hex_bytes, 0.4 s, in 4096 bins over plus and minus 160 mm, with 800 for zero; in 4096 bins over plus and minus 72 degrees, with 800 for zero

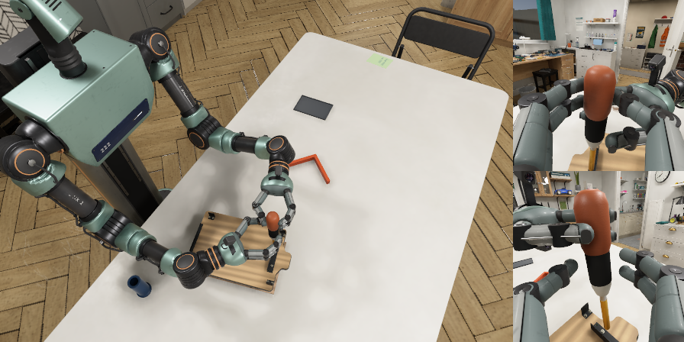R -5 850 374, 90 0 45, 45 0 -90, 49, tips 0 -34 146, 12 33 146, -12 33 146. L 1 808 380, -13 -1 -99, -99 0 13, 26, tips 0 22 144, 12 -21 146, -12 -22 146. Base. Camera 1088, -4 83 56, 100 5 0

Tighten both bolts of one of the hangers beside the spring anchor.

8008008008008008009B4800800800800800800800800800800800800800800800E91800800800800800800800800800800800800
